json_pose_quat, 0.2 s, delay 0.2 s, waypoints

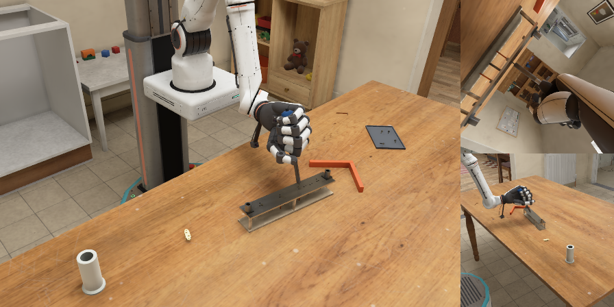R 674 -225 180, 49 -87 6, 86 49 8, 0, tips 49 91 145, 29 58 91, 8 55 93, -14 49 87, -30 47 84. Base. Camera 1178 -887 717, -60 58 -55, 69 72 1
{"arm": {"position": [0.674, -0.225, 0.180], "rotation": [0.643, 0.370, 0.578, -0.340], "gripper": 0.000, "thumb": [0.049, 0.091, 0.145], "index": [0.029, 0.058, 0.091], "middle": [0.008, 0.055, 0.093], "ring": [-0.014, 0.049, 0.087], "little": [-0.030, 0.047, 0.084]}, "base": [0.000, 0.000, 0.000]}

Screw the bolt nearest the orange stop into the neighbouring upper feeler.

{"arm": {"position": [0.673, -0.225, 0.180], "rotation": [0.641, 0.370, 0.580, -0.341], "thumb": [0.049, 0.092, 0.145], "index": [0.029, 0.066, 0.083], "middle": [0.007, 0.066, 0.084], "ring": [-0.015, 0.058, 0.079], "little": [-0.032, 0.057, 0.067]}}
